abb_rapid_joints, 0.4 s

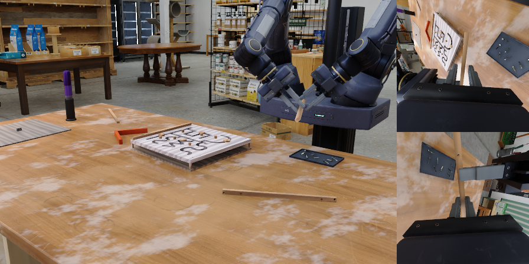R joints -38 64 -35 69 60 77 151, 506 122 186, -27 66 -70, -27 65 71, 11. L joints 6 23 -1 119 47 33 -27, 443 112 186, 26 -65 -71, -26 66 -70, 26. Torso joints 505. Base. Camera 1576 612 431, -74 -61 -27, -63 77 0
T_ROB_R: MoveAbsJ [-38.1,63.7,-35.1,69.0,59.6,76.6,150.8], vmax, fine, tool0;
T_ROB_R: g_MoveTo 10.8;
T_ROB_L: MoveAbsJ [5.5,22.8,-0.8,119.1,47.3,33.0,-26.6], vmax, fine, tool0;
T_ROB_L: g_MoveTo 25.8;
Set_torso [505.2];
Set_base [0.0,0.0,0.0];

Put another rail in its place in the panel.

T_ROB_R: MoveAbsJ [-38.2,63.6,-35.0,69.2,59.7,76.4,150.7], vmax, fine, tool0;
T_ROB_R: g_MoveTo 0.0;
T_ROB_L: MoveAbsJ [5.7,20.8,-1.8,119.3,45.7,34.9,-25.4], vmax, fine, tool0;
